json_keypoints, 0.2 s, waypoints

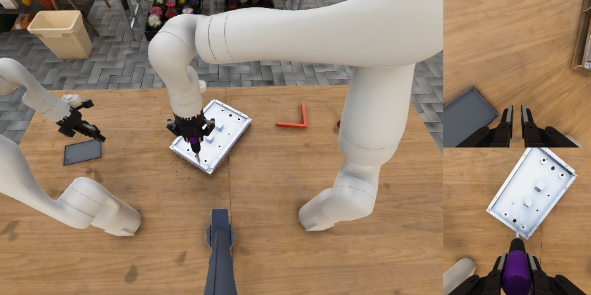R 257 74 252, 2 1 -100, 0 -100 -1, 31. L 360 463 101, -5 -37 -93, -35 -86 37, 12. Camera -94 -2 808, 49 -1 -87, -2 -100 0
{"right": {"points": [254.4, 73.1, 372.4, 256.6, 99.5, 252.7, 256.7, 48.8, 252.3]}, "left": {"points": [366.7, 507.4, 212.5, 354.5, 449.1, 107.1, 365.7, 476.9, 95.3]}}

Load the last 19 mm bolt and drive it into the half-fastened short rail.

{"right": {"points": [254.3, 72.8, 373.2, 256.6, 84.2, 253.4, 256.6, 63.7, 253.2]}, "left": {"points": [353.4, 537.7, 211.0, 344.6, 496.9, 97.3, 350.2, 527.8, 90.3]}}
